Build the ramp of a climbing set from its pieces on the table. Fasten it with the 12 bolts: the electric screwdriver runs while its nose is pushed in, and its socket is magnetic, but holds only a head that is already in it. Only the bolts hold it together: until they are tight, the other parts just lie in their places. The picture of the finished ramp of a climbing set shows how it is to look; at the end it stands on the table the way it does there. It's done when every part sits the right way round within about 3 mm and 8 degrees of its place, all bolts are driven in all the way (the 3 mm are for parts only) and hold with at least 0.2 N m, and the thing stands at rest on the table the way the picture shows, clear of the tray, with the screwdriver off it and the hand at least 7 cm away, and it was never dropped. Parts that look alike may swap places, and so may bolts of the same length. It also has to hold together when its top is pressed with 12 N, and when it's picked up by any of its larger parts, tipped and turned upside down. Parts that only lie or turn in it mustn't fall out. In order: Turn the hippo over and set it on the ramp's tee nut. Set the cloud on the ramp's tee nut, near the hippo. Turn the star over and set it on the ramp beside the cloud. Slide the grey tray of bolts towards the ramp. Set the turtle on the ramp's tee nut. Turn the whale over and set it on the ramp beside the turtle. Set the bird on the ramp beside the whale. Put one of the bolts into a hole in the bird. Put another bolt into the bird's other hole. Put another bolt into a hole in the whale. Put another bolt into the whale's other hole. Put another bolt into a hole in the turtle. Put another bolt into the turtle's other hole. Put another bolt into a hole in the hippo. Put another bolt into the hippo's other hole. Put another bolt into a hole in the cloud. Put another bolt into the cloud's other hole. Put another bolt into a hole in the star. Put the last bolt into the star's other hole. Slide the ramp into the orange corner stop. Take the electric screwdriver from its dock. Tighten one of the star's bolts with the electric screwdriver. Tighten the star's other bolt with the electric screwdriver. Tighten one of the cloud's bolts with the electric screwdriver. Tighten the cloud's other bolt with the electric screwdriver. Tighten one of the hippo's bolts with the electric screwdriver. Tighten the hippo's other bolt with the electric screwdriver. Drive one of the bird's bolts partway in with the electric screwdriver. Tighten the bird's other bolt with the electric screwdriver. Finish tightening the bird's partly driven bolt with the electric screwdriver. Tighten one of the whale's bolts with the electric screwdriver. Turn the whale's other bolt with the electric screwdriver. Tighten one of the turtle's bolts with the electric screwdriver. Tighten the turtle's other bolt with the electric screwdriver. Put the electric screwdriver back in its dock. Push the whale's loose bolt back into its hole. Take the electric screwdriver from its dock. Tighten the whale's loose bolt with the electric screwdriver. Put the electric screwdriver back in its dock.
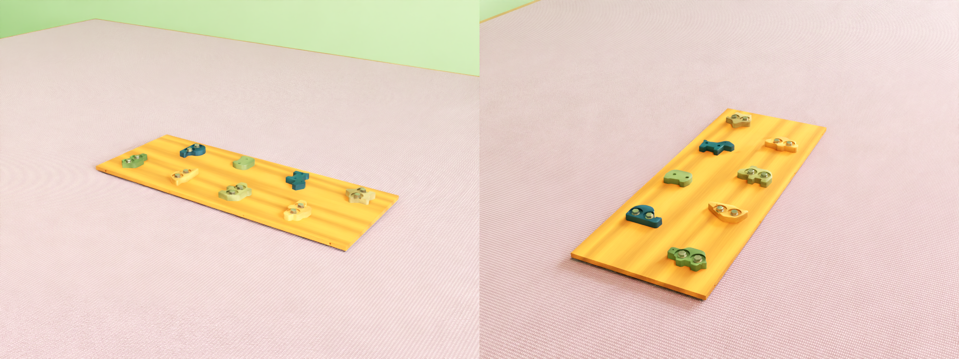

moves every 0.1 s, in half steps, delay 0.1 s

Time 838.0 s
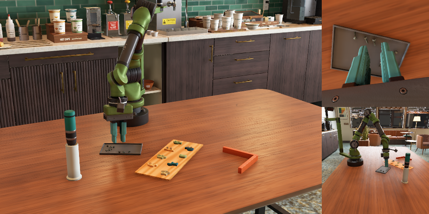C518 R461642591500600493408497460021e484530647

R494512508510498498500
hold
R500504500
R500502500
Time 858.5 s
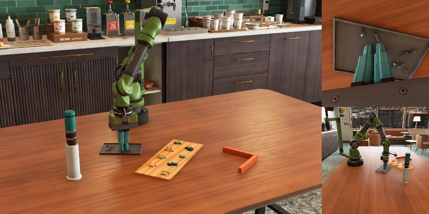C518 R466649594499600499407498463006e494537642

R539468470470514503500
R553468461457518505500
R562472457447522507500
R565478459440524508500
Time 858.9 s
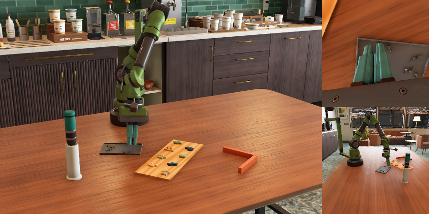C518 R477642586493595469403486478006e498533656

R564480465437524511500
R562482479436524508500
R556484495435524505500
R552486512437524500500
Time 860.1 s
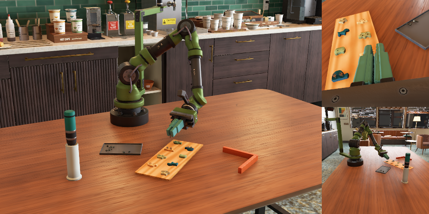C518 R509640604445530422418500558006e527555687

R516516521500516500500
R511512510
R504510502500502500500
hold
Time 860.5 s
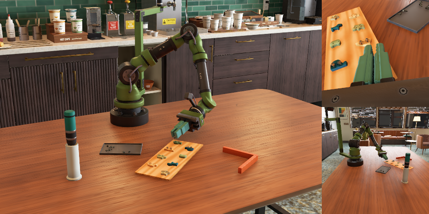C518 R511643608439530426423500564006e529558686

hold
hold
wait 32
R502502501
R504504502
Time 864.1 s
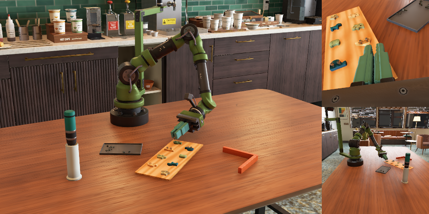C518 R511643607439530426423500564006e529558686

R504506502
R502508501
R500508500
R500506500
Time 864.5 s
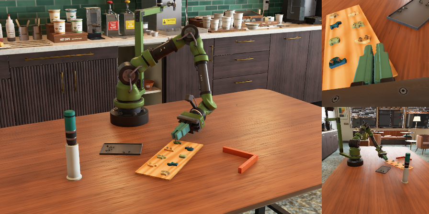C518 R512645608439530426423500564006e530560686

R500504500
R500504500
R500504500
hold
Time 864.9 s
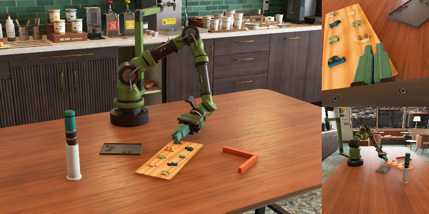C518 R512645608439530426423501564006e531560686

R500502500
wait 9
R500502500500500500516
hold
R500500500
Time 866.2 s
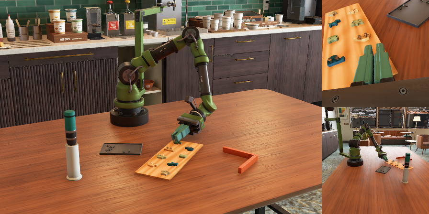C518 R512646608439530426423500564007e531561686

hold
hold
hold
hold
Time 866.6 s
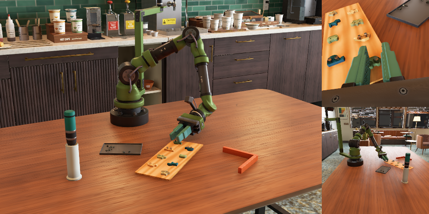C518 R512646608439530426423500564022e531560686

hold
hold
hold
hold
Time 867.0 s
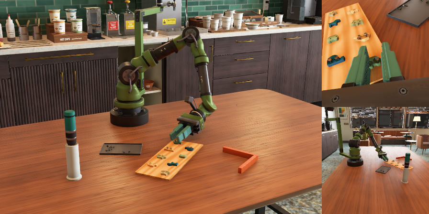C518 R512646608439530426423500564022e531560686

hold
hold
hold
hold
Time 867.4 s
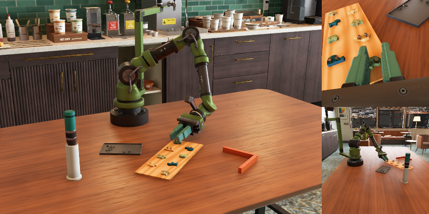C518 R512646608439530426423500564022e531560686

hold
hold
hold
hold
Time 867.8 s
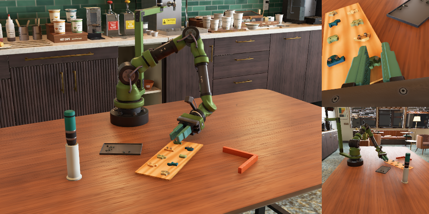C518 R512646608439530426423500564022e531560686

hold
hold
hold
hold
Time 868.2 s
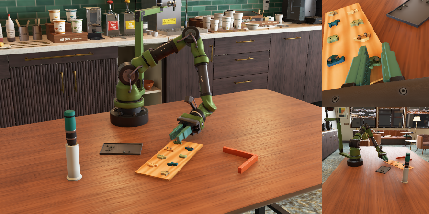C518 R512646608439530426423500564022e531560686

hold
hold
hold
hold
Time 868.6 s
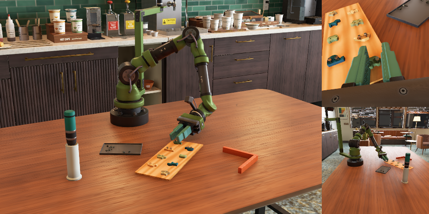C518 R512646608439530426423500564022e531560686

hold
hold
hold
hold
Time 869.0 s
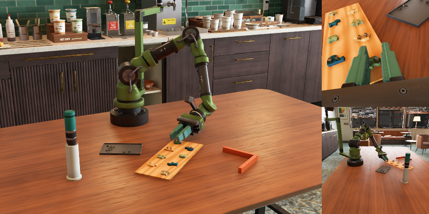C518 R512646608439530426423500564022e531560686

hold
hold
hold
hold
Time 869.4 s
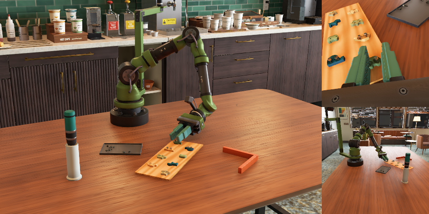C518 R512646608439530426423500564022e531560686

hold
hold
hold
hold
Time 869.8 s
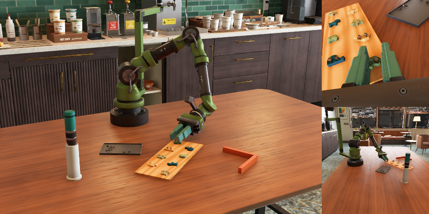C518 R512646608439530426423500564022e531560686

hold
hold
hold
hold
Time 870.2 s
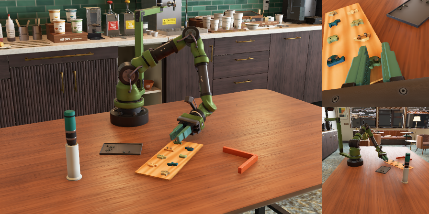C518 R512646608439530426423500564022e531560686

hold
hold
hold
hold
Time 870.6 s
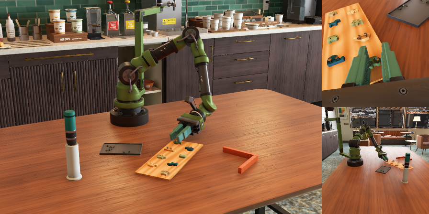C518 R512646608439530426423500564022e531560686

hold
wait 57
R500496500
R501492498
R499486493503496499500
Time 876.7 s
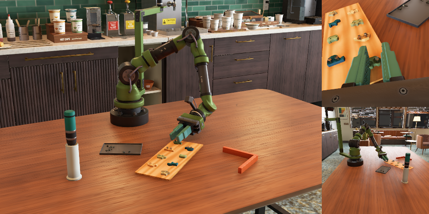C518 R512645608439530426423500564022e530560686

R494480486504492496503
R488478470508488493500
R482480455513480491500
R474486440520474487500
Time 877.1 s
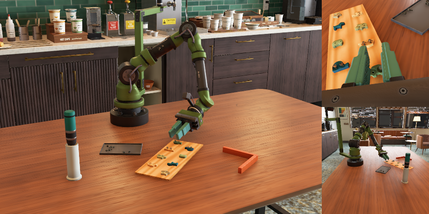C518 R510641602446536424418500558022e525552684

R470492434524468487503
R467494432527468487496
R466494434529468487500e455454451
R463494439531470491500
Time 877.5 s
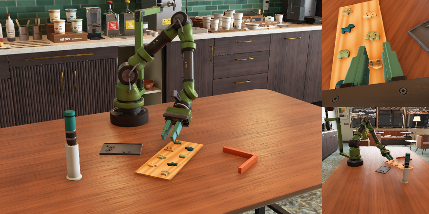C518 R504639590466552422408500540025e519544678

R456496445534470495506
R450494453538472496514
R444490463540472500500
R435490479546470503500
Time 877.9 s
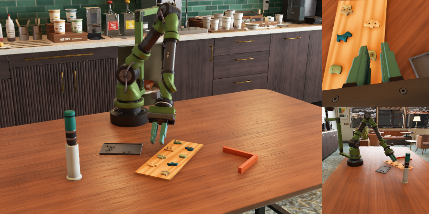C518 R494638578486573433402498519020e505534664

R426494497550468503492
R420502518555470503500
R418506535556472503500e470504449
R418508548561476503500
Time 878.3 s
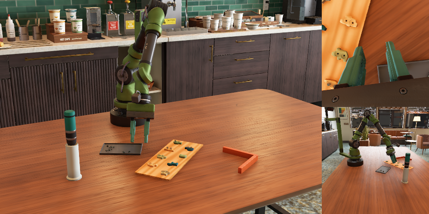C518 R476637578497594467401494491024e492531651

R419508560563480504500
R423510565564490505500
R429512565565498508500
R444514559559504507500
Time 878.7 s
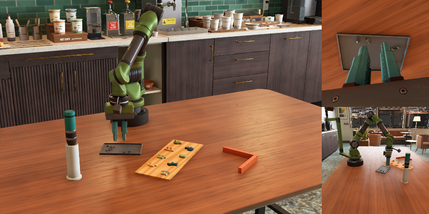C518 R458639591496599514402499478020e491539637

R457514550550508507500
R471514535537510507500
R482512522523508507500
R490510511512504504500
